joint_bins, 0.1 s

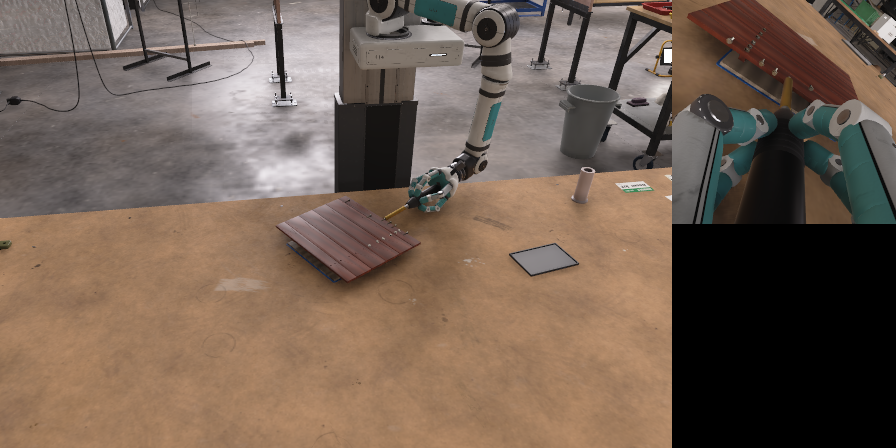R joints -40 87 98 -83 79 -66, 460 20 55, 52 -83 -18, -83 -46 -31, 26, tips 0 -22 145, 19 -6 144, 11 16 144, -13 18 145, -23 -7 145. Torso joints 822. Base. Camera 1743 -397 864, -82 11 -56, 14 99 0

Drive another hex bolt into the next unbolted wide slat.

129 128 128 127 128 128 19 128 127 128 128 128 128 128 128 128 128 128 128 128 128 128 128 128 128 128
